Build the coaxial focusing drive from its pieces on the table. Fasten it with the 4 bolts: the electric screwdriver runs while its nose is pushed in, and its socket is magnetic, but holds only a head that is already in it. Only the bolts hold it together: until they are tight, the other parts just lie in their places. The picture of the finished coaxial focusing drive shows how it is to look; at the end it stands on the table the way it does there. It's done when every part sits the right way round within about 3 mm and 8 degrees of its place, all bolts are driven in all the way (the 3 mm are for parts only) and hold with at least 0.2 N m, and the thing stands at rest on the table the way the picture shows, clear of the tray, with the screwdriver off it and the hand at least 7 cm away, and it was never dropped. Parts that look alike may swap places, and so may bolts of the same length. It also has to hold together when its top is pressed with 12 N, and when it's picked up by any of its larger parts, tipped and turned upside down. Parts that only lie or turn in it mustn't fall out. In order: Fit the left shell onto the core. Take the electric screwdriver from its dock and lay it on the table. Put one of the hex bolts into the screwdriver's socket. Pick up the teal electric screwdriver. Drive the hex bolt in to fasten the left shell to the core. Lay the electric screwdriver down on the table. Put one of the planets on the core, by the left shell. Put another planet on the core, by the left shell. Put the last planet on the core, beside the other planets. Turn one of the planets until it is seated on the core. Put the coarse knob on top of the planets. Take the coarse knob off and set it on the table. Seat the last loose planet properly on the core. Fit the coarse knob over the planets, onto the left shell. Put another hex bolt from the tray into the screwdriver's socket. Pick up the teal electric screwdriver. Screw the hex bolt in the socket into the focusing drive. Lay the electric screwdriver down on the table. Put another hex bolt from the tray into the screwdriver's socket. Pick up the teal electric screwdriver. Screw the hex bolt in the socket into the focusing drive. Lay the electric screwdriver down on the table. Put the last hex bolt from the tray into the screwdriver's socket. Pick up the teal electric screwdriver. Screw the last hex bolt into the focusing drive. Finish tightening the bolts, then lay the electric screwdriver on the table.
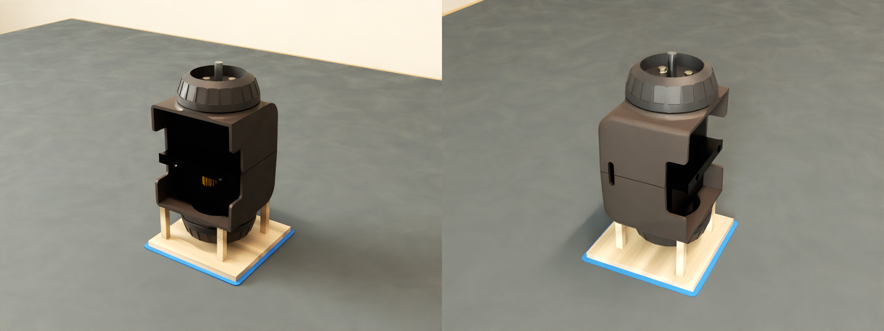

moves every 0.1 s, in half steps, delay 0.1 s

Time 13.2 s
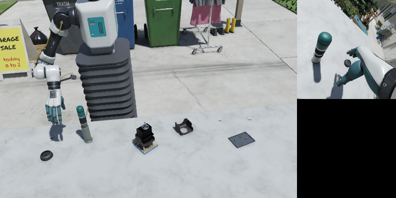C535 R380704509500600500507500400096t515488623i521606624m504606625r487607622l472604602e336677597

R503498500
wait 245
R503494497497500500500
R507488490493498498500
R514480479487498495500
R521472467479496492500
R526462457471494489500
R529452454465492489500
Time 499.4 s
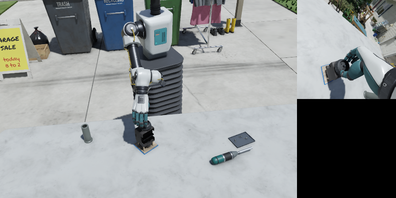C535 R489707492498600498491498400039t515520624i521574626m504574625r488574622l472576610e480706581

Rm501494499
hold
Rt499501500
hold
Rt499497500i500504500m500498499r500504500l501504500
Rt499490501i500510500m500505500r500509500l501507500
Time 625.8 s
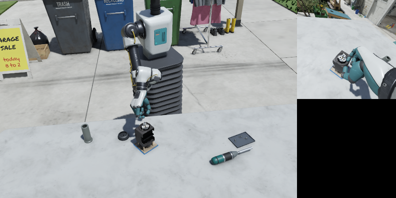C535 R490709503530593477439500421009t518530606i517565608m506543574r490540566l479539560e480716594

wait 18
R501498501
R503506503
R503518503
R504526504
R503528503
R503522503
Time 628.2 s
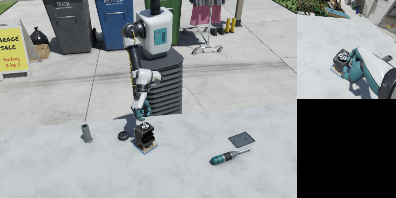C535 R490713503530593478439500421009t518530606i517565608m506543574r490540566l479539560e480717596

R500518503
R501510499
R502502496
R503496494
R502494496i500499499
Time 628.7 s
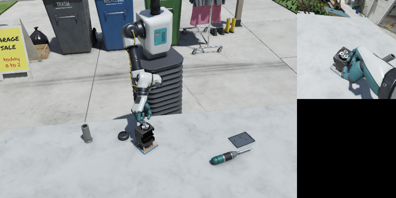C535 R490717502530593478439500421009t518530606i517564608m506543574r490540566l479539560e479718598

R502494496
R499496496
hold
R503498500i500502501
R503498500
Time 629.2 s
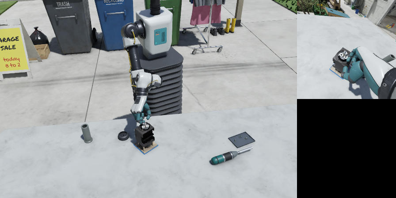C535 R489716501530593477439500421008t518530606i518563607m506543574r490540566l479539560e478718597

R501498501
R498498504i500503501
R500498508
Ri499502501
Ri499501501
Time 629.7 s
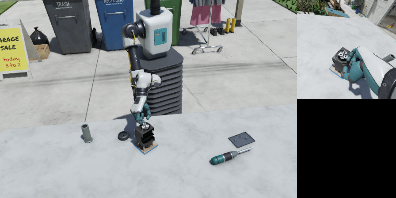C535 R489717502530593477439500421010t518530606i518565608m506543574r490540566l479539560e478718597

Ri500499500
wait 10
R500490503
R500472503
R499456501t500499500
R497448500501502501500
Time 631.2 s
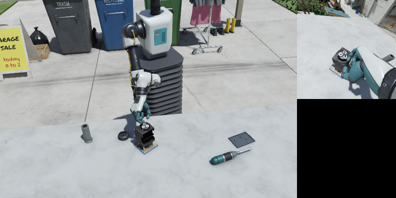C535 R489716502530593477439500421010t518529606i518565608m506543574r490540566l479539560e478718597

R489456500504504504500
R473468495508508509500
R455490490512512513500
R440514485516518518500
R431538482520520522500
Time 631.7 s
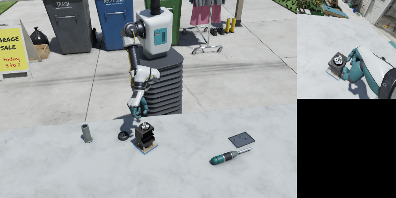C535 R484707501524595481435501424011t518529606i518565608m506543574r490540566l479539560e478713590

R427560480522522524500
R430572480520522522500
R438578483518518519500
R451572488514514515500
R466556493509510510500
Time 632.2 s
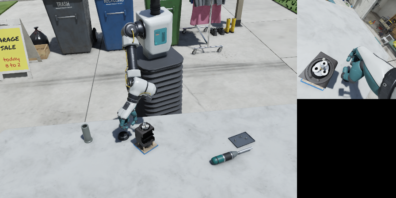C535 R467722496506600495423501436011t518529606i518565608m506543574r490540566l479539560e471711585

R480534496505506506500
R493512501
R500500503500500503500
hold
hold
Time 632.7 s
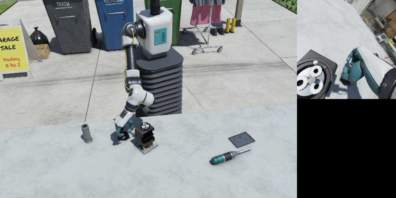C535 R462730495500600500420500439011t518529606i518565608m506543574r490540566l479539560e470711585

R501496501
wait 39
Rt500499502i499502503m500500502
Rt500492510i499511512m499499511r500499505l500499501
Rt501480517i498525517m498513534r499503528l501497516
Rt501467515i501531513m498543547r496530552l498511540
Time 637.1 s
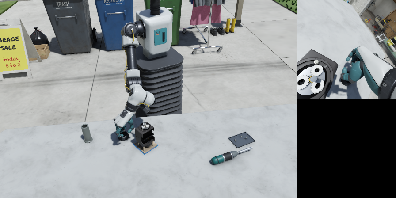C535 R462731495500600499421500439019t518524613i516573617m506542582r490539570l479538561e470711585

Rt500471507i504525504m499554536r497559548l493545546
Rt497481500m500544515r499556525l491565524
Rt496491498i503506498m500523501r501533504l495547504
Ri502504499m500513500r501516498l500523494
Rl501509496
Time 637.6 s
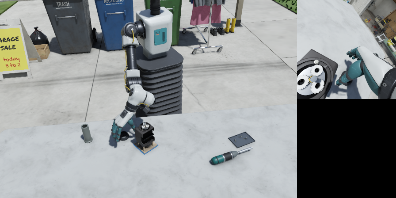C535 R462731495500600499421500439096t516489623i520603625m504601625r488600623l471598606e470711585

Rt500499500
hold
Rt500501500i500499500m500499499r500499500l500499500
R497494508500498500500t500513502i500488501m500488500r500489500l500491504
R494492520500492500500t500514502i500488501m500488500r500489500l500495502
R487486536500484500500t500506501m500489500r500490500l499496502
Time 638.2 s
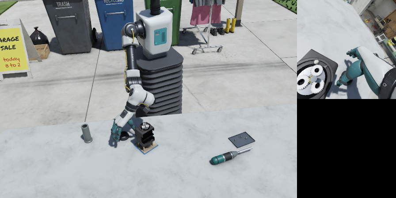C535 R462730496500600500421500439096t515490623i521601626m504603625r488603622l473598606e470711586

R484480553500476500500
R481478559500472500500m500498500
R481482556500474500500t500499499
R485496543501480499500t500503500
R490512531501486499500t500504500
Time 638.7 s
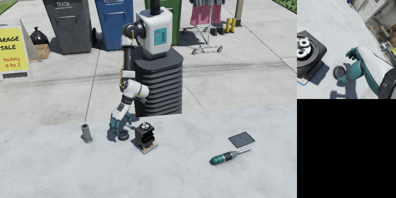C535 R458727506500600499433499426081t515497625i521592626m504592625r488593622l472594608e459717595

R496524520500490500500t500499500i500501500
R498528510t500504501i500497500m500498500
R501520504t500511501i500493500m500496500
R501510501t501520500i500490500m500495499
Rt501517499i500492500
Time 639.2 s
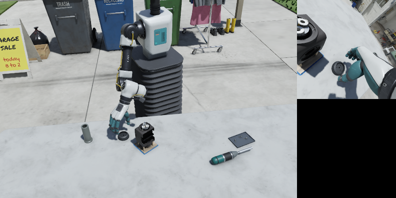C535 R456732511500600500439500421072t515503626i521589626m504591625r488593622l472594608e453719601

Rt500491499i500507500m500504500
Rt499485499
hold
hold
hold
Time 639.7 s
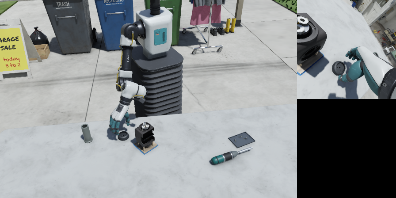C535 R456733510500600499439500421074t515503625i521592626m504592625r488593622l472594608e454719601

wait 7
R500500503
R500512503
R500526503
R501540501503500500500
R501542501
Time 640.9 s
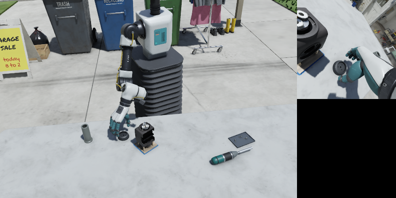C535 R456736510500600500439500421076t515501624i521593626m504593625r488593622l472594608e453720602

R501538501
R500528503
R500520503
R500514503
hold
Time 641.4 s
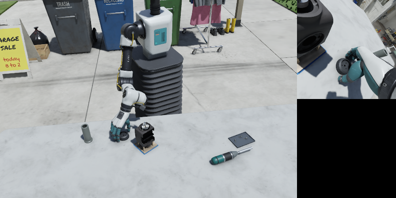C535 R456745510500600501439501421076t515501624i521593626m504593625r488593622l472594608e454721605

R501500501
hold
Rt500504500i500497500m500496500r500496500l500497501
hold
Ri500497500
Rt500504500i500499500
Rt500509500i500497500m500498500
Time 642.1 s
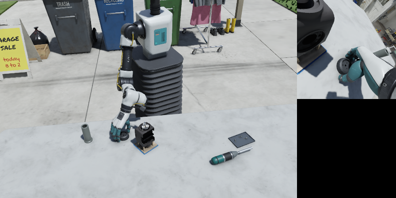C535 R456746510500600501439501421069t515505624i521589626m504589625r488589622l472591609e454721605

Rt500499500i500499500m500499500
Rt500497500
Rm500501500
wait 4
Rt500505500i500497500m500495500r500496500l500496501
Rt500511500i500490500m500489500r500489500l500493501
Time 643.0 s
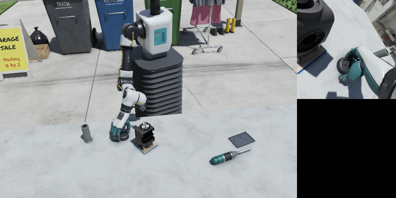C535 R456746510500600501439501421068t515506624i521588626m504588625r488589622l472591609e454721605

Rt500501500i500494500m500493500r500494500l501495500
Rt500504500i500500499m500501500r500496500l500496500
Rt501509500i500500499m500502500
Rl500499500
Ri500496500m500496499r499498500l500498500
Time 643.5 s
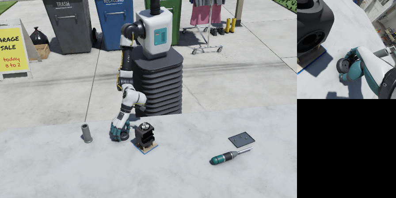C535 R456746510500600501439501421059t515511624i521584625m504584625r488581622l472583609e454721605

Rt500507499i500494500m500495499
R501496501l500498500
R501492501
R500488503m500496500
hold
hold
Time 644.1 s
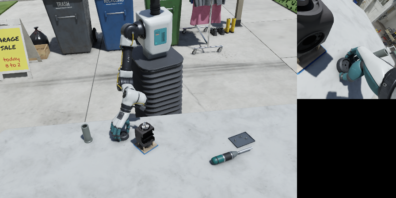C535 R456745510500600501439501421057t515512624i521584625m504583625r487579622l472580609e454721605

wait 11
R501492501
R501478501
R503460500
R510436496
R519418491500502500500
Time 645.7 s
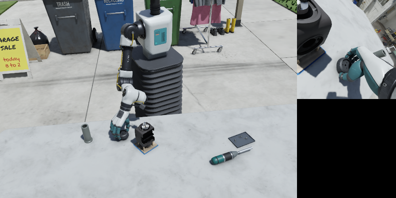C535 R456741510500600501439501421057t515512624i521584625m504583625r487579622l472580609e454720604

R530402486
R538396482500502500500
R546394479500502500500
R551394475t499508499
R556398473500502500500
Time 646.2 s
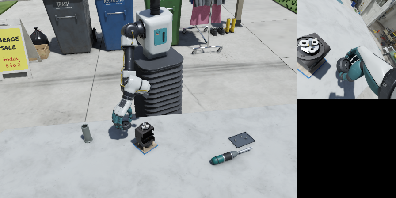C535 R463720506500600500438501422057t515512624i521584625m504583625r487579622l472580609e464715591

R558404471500502500500
R564416469501504499500t500508500
R568426465t501508500
R565448464500504500500i499496500
R559470470
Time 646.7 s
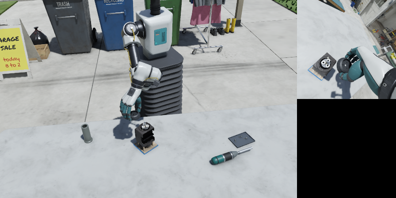C535 R477699498501600501436502424057t514512624i521584625m504583625r487579622l472580609e483702577

R549494477500502500500
R542512480
R526520487499502499500
R514524495
R503514500
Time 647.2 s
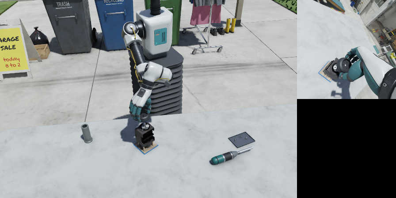C535 R488698492501600502434502425057t515512624i521584625m504583625r487579622l472580609e492695574

hold
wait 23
Ri500496500
Rt500507499
hold
hold
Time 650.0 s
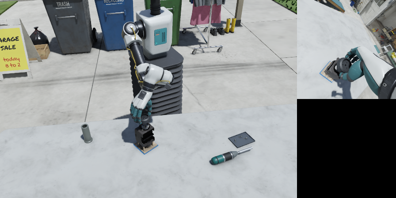C535 R488700492501600501434502425057t515512624i521584625m504583625r487579622l472580609e492696575

Rm500496499
hold
hold
Rt500508500
hold
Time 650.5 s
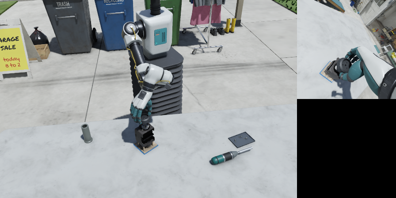C535 R488700492501600501434502425057t515512624i521584625m504583625r487579622l472580609e492696575

hold
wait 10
R503500503501498501500
R503506503501494501500
R503512503500490503500
R503518503500488503500
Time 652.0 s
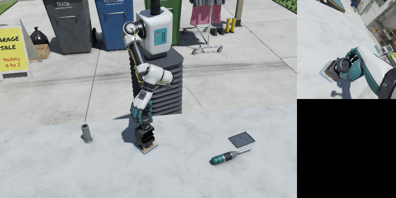C535 R489701492501600502435502424057t515512624i521584625m504583625r487579622l472580609e492696575

R503520503501490504500
R503520503
R501514501500498500500
hold
hold
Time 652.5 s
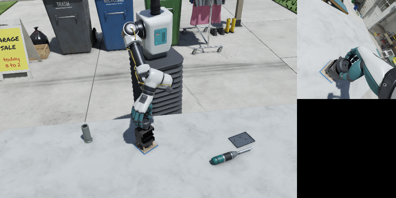C535 R489706492499600502440501420057t515512624i521584625m504583625r487579622l472580609e491699577

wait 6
R501496504
hold
R501498504
R501500504499500501500
R501500504
R501500504t499508499
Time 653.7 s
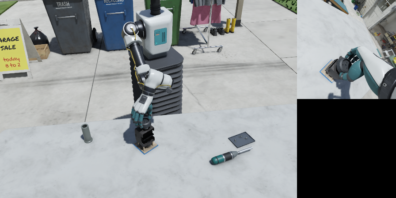C535 R489707492499600502440501420057t515512624i521584625m504583625r487579622l472580609e491700578

R500498503
R499500501
R500498500
R501498501
R501498504
